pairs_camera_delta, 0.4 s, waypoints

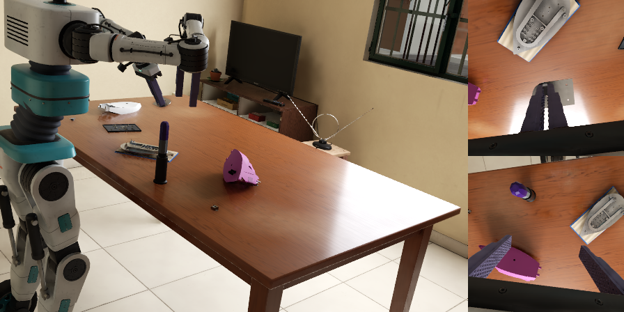R -168 -201 1926, -12 94 32, -43 -34 84, 128. L -286 -211 2153, 29 79 54, -60 -29 75, 7. Base. Camera 726, 12 -94 -32

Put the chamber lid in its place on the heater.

R: position x=+1 y=+0 z=+0 | L: position x=-19 y=+87 z=-13 rotation rx=-13.6 ry=-27.9 rz=+0.4 grip=-1 | base forward=+0 left=+0 turn_left=+0.0
